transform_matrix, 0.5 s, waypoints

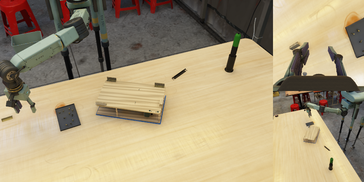R 727 -379 834, -13 -1 -99, 44 89 -6, 61. Base. Camera 1696 -155 1713, -70 23 -68, 33 94 -3
matrix: -0.888 0.442 -0.125 0.727 0.447 0.895 -0.007 -0.379 0.109 -0.062 -0.992 0.834; gripper: 0.061
base: 0.000 0.000 0.000

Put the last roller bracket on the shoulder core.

matrix: -0.984 -0.081 -0.157 0.697 -0.080 0.997 -0.011 -0.483 0.157 0.002 -0.988 0.802
